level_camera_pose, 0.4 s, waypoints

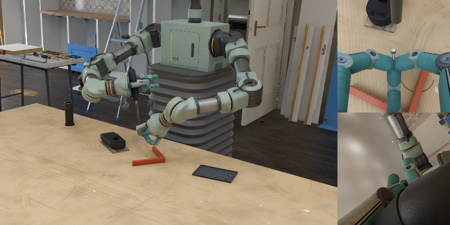R -52 392 1703, 99 -17 4, -1 19 98, 29, tips 0 27 135, 15 14 156, -17 9 156. L -78 598 1644, -53 64 56, 40 -39 83, 0, tips 0 9 131, 7 -4 131, -7 -4 131. Base. Camera 689, 1 29 96, 100 -3 0
R487598676599483504499519598029t500500500i500500500m500500500 L480650661447564556540461583000t500500500i500500500m500500500 B500500500

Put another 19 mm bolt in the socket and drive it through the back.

R488600675599484504499519598010t501509492i497494498m503495499 L478649664446563556540461583000t500499499i497501498m503502498
